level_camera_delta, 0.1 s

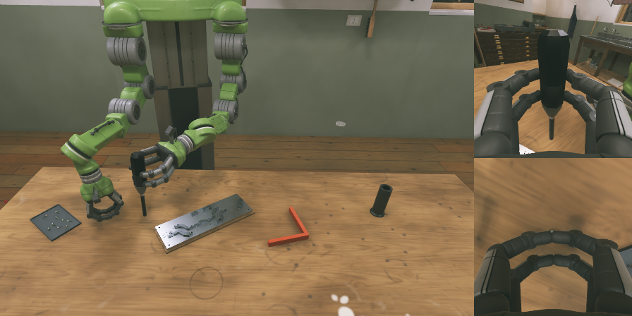R -416 703 716, 14 99 -6, -89 10 -44, 0, tips 18 -6 130, 18 5 130, -18 6 130, -18 -5 130. L -258 481 648, -60 11 -79, -80 -9 60, 27, tips 18 21 146, 18 -22 146, -18 -22 146, -18 21 146. Base. Camera 717, 1 55 84, 100 -1 0

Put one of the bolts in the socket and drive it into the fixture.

R501497500490493487501t500503498i500496497m500495498r500505497 L456491519503508507486t500471486i501544474m501543475r501458476 B500500500
